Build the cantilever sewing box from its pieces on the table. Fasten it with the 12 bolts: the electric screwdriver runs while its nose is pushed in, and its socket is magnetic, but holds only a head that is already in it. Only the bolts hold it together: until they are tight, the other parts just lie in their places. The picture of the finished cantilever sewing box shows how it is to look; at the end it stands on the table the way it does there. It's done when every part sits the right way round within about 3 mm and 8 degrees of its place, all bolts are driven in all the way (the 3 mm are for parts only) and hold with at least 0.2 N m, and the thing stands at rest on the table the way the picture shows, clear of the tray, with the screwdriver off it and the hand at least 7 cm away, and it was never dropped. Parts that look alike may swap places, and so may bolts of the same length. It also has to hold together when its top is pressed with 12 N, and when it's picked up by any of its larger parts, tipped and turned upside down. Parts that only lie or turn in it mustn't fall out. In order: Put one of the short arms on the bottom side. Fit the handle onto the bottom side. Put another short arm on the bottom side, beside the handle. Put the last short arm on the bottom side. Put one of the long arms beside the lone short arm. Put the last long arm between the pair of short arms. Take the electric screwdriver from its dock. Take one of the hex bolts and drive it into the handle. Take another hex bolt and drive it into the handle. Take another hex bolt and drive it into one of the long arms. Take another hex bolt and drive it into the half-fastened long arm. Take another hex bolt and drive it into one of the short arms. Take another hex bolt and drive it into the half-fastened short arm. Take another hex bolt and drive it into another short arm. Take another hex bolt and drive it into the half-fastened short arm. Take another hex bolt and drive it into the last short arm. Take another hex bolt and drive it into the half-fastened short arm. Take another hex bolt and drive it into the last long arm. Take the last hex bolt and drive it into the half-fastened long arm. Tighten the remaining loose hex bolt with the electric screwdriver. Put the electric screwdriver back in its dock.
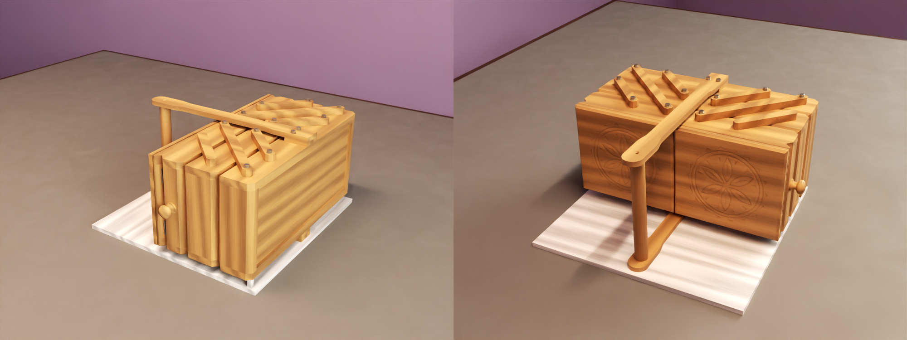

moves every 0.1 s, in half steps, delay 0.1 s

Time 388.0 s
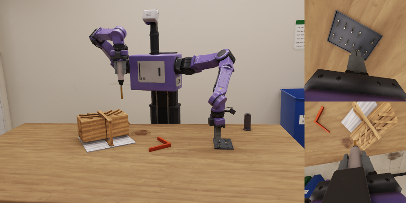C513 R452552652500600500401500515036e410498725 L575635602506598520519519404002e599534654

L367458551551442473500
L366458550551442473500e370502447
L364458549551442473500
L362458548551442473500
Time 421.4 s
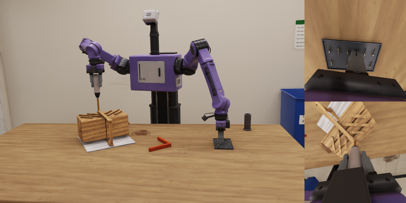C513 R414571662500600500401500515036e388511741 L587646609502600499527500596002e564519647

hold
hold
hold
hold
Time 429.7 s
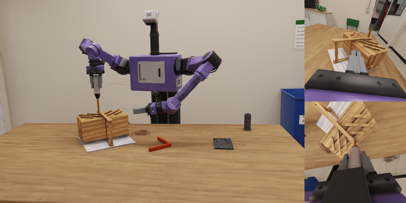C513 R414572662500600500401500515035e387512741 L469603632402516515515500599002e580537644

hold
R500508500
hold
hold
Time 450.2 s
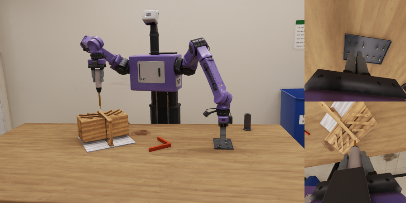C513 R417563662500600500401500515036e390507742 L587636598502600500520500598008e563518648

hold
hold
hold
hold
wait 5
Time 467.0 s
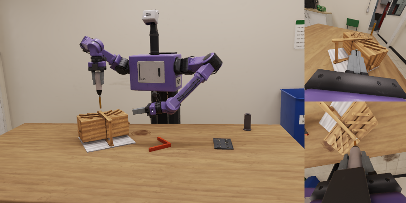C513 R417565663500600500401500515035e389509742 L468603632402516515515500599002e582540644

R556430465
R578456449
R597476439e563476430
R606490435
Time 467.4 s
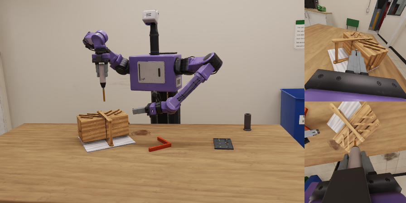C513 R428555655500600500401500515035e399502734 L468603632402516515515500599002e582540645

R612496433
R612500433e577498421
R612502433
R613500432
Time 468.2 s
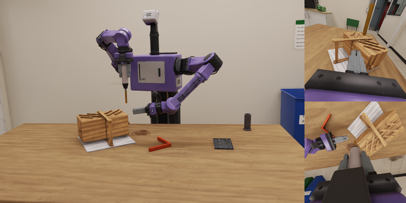C513 R463555634500600501401500515035e427504710 L468603632402516515515500599002e582540645

R543512476
R518508487
hold
hold
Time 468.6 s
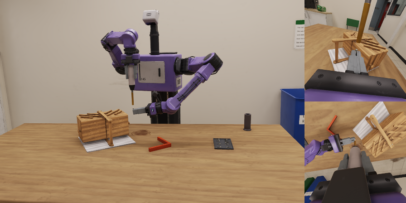C513 R469556631500600500401500515035e432506706 L468603632402516515515500599002e582540645

hold
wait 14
R501498503
R500502504
R499508506
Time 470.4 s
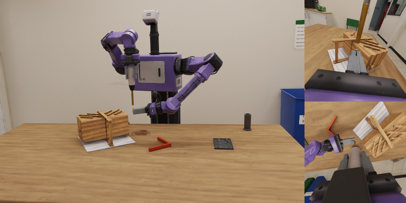C513 R469557631500600500401500515035e432506706 L468603632402516515515500599002e582540645

R499512506
R498514504
R499514502
R500514500
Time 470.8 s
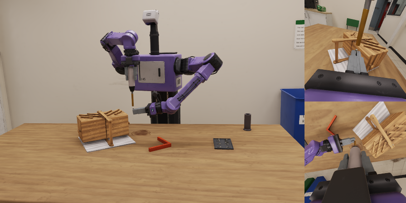C513 R468559631500600500401500515035e431506706 L468603632402516515515500599002e582540645

R502512501
R501512503
R501508503
hold
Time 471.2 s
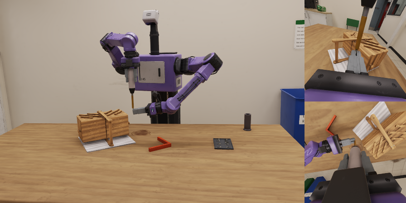C513 R469561631500600500401500515035e430506706 L468603632402516515515500599002e582540645

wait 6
R499502502
R501508503
R501514503
R501514503
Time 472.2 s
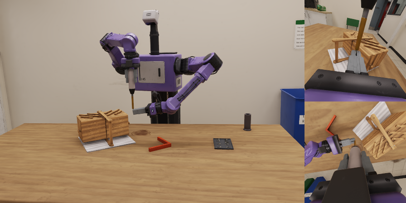C513 R468562631500600500401500515035e430506706 L468603632402516515515500599002e582540645

hold
hold
R500504500
R500498500500500500500
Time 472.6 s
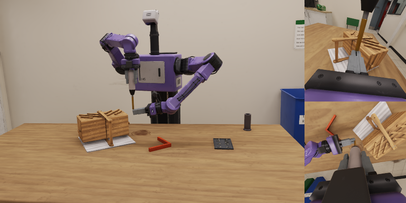C513 R469563631500600500401500515035e430506706 L468604632403517515516500599002e582540644

R500496500
R499494502
hold
hold
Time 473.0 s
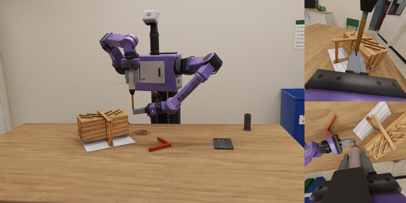C513 R469562631500600500401500515035e430506706 L468603632402516515515500599002e582540645

hold
hold
hold
hold
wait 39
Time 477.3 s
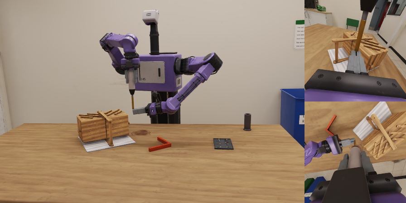C513 R468562631501600500401501515035e430506706 L468603632402516515515500599002e582540645

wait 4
L500498500500500500514
L500498500500500500512
hold
hold
hold
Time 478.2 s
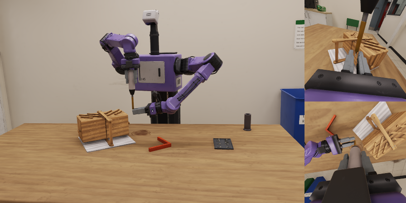C513 R468563631500600500401500515035e430506706 L468603632402516515515500599014e582540645

hold
L502500501
R496488503 L512498500
R487480502 L526498498
R460476510e472494514 L554500493498500495500
R431478517 L581506490497500485500
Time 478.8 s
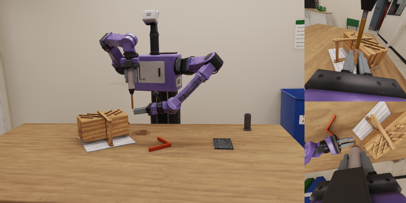C513 R467561631500600500401500515035e430506707 L471603631402516515515500599014e583539645

R401486526 L606516485495500472500e547440535
R382492531 L621528484494500460500
R373496533e415500547 L630538480494500453500
R370496534 L634542475494500449500
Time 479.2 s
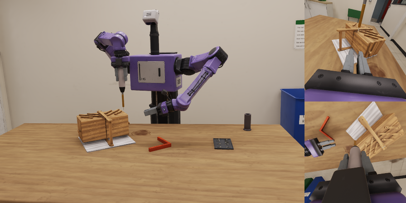C513 R449559636501600499401501515035e416504714 L490607629407534514515500599014e592529652

R370496534 L637544470493500446500
R371496532 L639544467491500445500
R370496534e432514549 L639542462491500445500e459420525
R370498534 L640540460491500445500
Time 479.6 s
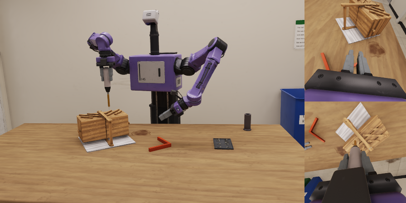C513 R429559641501600500401501515035e405506722 L512614624421559512515500599014e590516657

R368498533 L640540460491500445500
R368500533 L642540461491500445500
R368498533e449524543 L643538469491500445500
R371498532 L644538474491500445500
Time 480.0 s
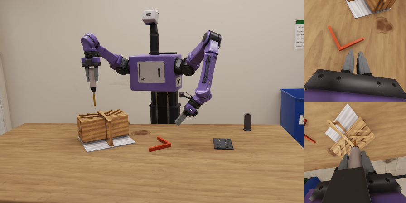C513 R410559645501600500401501515035e397508728 L531620619438578509515500599014e584509659

R382506529 L645536481492500443500
R397518526 L646536487492500443500
R429524518 L649536495492500443500
R459524512 L650536500491500445495
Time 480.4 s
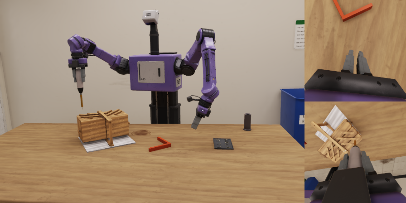C513 R391561650501600500401501515035e391512733 L554626616464593506514499599014e575505659

R483518507 L650534500491500445500
L651534499491500445500
L649532490491500445500
R500498500 L645530486493500446500
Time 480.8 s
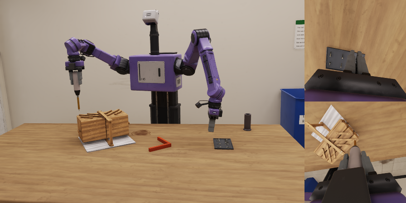C513 R388564651500600500401500515035e389514735 L577631616492600501514500599008e567505657

L622524485493500455500
L595516486494500465500
L559510491496500477500
hold
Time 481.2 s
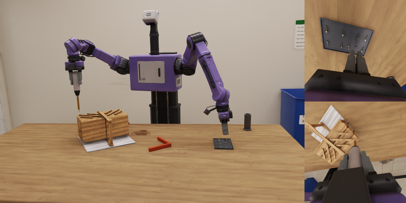C513 R388564650500600500401500515035e389514735 L597636614517599498513500599008e560511651

hold
hold
hold
hold
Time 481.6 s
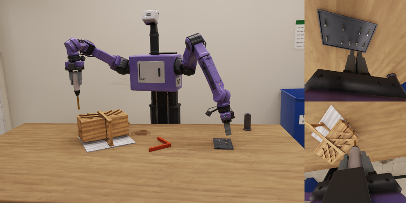C513 R388564651500600500401500515035e389514735 L598636613519598498514500599008e559512651

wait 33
R504498502 L502512501
R504500505 L501536503
R506504506 L501550503
R504508505 L502546501
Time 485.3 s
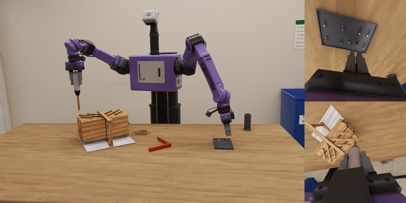C513 R388564651500600500401500515035e388514735 L598637613519598498513500599008e559513650

R504512502 L503534499498500499500
R502514501 L502526501
R501514503 L499518502498500499503
R501514503e493512501 L499510502500500500503
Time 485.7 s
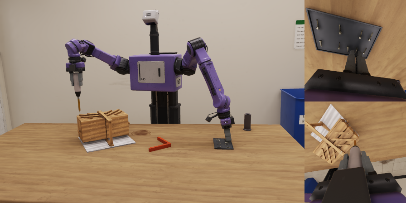C513 R388567651500600500401500515035e388515735 L599645614519598498513500599008e560519647

R502510501 L500504500500500500497
hold
hold
L499502502
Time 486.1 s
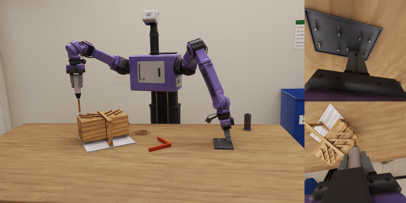C513 R388569651500600500401500515035e387516736 L598645613520598497513500599005e560519647

L497502501501500503500
L493502501502500505500
L492504502502500513500
L492506502502500522500
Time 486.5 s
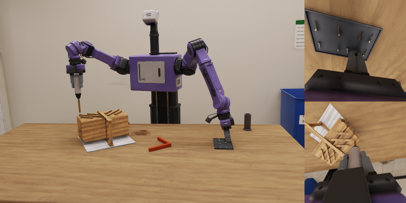C513 R388569651500600500401500515035e387516735 L598645614518598498513500599005e561519647

R500498500 L495506502502500526500
L497506501503500524500
L497504501503500520500
hold
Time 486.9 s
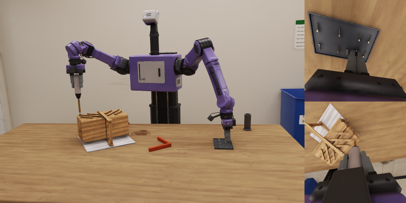C513 R388569651500600500401500515035e387516735 L597646614506600499513500599005e570518649

hold
L500502500
hold
hold
L502502501500500500495
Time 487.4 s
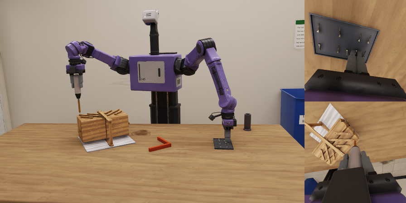C513 R388569651500600500401500515035e387516735 L597646614502600500513500599005e574518649

hold
hold
hold
hold
hold
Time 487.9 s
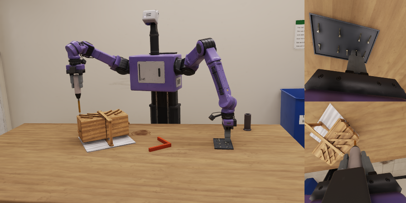C513 R388569651500600500401500515035e387516735 L597646614502600500513500599002e574518649

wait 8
R502500501
R502504501
R502506501
R502508501
hold
